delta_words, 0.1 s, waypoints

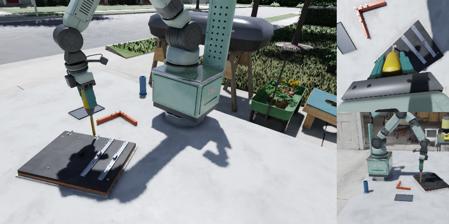R -272 344 683, 11 99 10, 68 0 -73, 40. Camera 527, 1 48 88, 100 -3 0

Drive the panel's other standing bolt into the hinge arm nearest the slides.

R left 1 down 3 tipaway 0 close 10
